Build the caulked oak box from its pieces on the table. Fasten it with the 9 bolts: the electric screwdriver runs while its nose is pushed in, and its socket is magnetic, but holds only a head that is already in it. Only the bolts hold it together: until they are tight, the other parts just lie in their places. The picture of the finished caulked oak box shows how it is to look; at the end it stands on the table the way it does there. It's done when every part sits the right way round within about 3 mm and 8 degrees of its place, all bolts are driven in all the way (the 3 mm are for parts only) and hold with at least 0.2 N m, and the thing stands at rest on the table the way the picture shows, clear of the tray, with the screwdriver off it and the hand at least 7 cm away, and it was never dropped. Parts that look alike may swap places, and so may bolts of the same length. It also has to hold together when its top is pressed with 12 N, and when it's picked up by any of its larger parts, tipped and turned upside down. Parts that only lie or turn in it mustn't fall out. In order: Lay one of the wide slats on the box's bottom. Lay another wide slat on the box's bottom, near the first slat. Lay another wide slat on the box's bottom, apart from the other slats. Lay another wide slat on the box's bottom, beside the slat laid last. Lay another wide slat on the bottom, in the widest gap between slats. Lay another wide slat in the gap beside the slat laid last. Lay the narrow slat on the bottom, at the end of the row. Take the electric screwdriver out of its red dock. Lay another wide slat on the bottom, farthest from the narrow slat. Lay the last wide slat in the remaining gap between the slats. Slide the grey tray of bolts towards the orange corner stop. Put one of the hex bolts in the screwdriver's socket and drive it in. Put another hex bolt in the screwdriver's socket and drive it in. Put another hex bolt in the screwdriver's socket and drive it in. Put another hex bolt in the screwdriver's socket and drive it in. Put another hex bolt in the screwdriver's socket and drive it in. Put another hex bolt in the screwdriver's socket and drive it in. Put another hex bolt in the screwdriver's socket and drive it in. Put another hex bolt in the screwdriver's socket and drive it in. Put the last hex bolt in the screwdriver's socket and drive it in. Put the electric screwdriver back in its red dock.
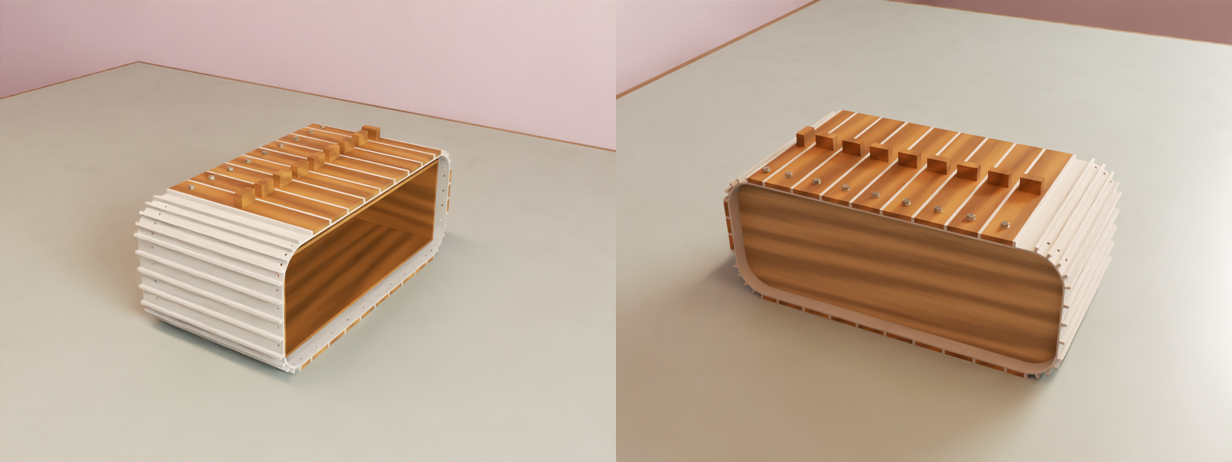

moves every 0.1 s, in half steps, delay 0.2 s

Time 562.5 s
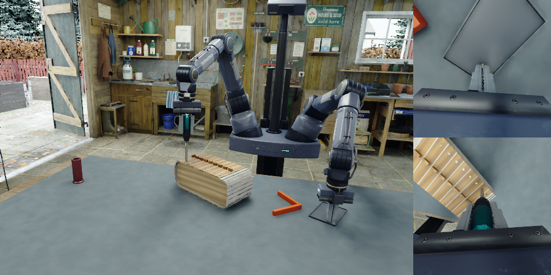C516 R481577540500600498401500486031e518488604 L615641481501600501599499488002e642532536

hold
hold
hold
hold
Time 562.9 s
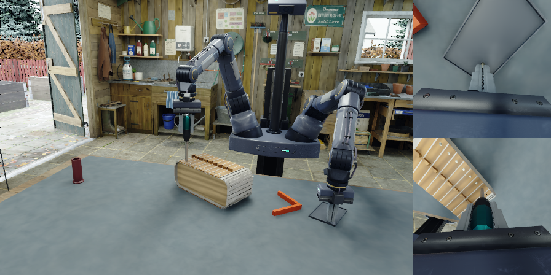C516 R481577540500600498401500486031e518488604 L615641481501600501599499488002e642532536

hold
hold
hold
hold
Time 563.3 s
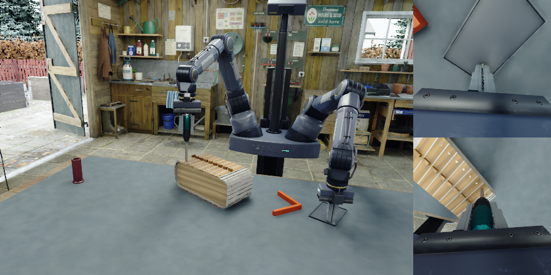C516 R481577540500600498401500486031e518488604 L615641481501600501599499488002e642532536

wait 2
L501494503
L501488503
L500478500
L494468504503498499500
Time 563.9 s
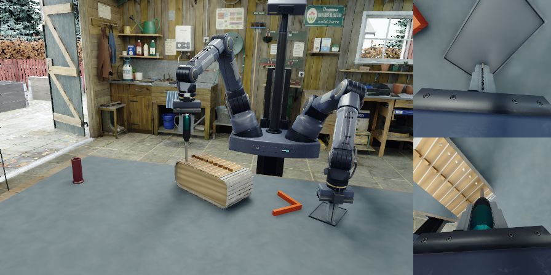C516 R481577540500600498401500486031e518488604 L616640481501600501599499488002e642531536

L478452514510488498500
L461446526521474499500
L447454539532460502500
L439468546540450503500
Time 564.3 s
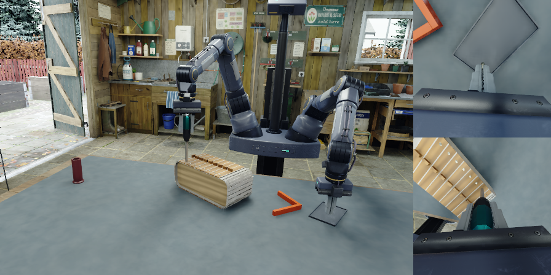C516 R481577540500600498401500486031e518488604 L611631484501600508600499497002e639527538

L439474546545446508500
L440476545545442512500
L440478543544442518500
L439478540540442523500
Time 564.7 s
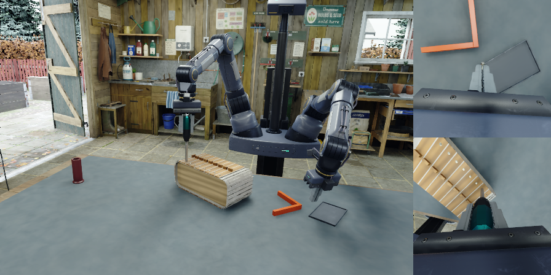C516 R481577540500600498401500486031e517488604 L600625492490594534595499531002e635532536

L438476538537442528500
L438476533534442531500
L438476529530442534500
L437476526526442539500e572504502
